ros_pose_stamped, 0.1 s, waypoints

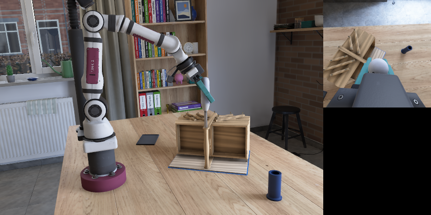R 420 -57 293, 54 -9 -84, -17 -99 0, 34. Camera -18 -1036 523, 24 94 -23, 96 -26 -6
pose: {position: {x: 0.4203, y: -0.0569, z: 0.2925}, orientation: {x: 0.955, y: -0.082, z: 0.283, w: 0.025}}
gripper: {position: 0.0335}

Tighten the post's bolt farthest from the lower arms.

pose: {position: {x: 0.4209, y: -0.0574, z: 0.2894}, orientation: {x: 0.955, y: -0.086, z: 0.283, w: 0.026}}
gripper: {position: 0.0007}
